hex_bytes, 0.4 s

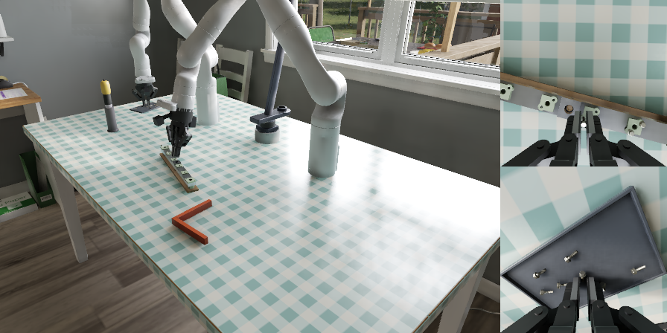R -531 549 1864, -8 97 21, -93 0 -36, 8. L -253 511 1166, -19 96 -18, -67 1 74, 5. Camera 1339, 0 44 90, 100 1 0

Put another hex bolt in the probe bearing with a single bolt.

806802814800800801E4F82780981B7EC6627FFFFF
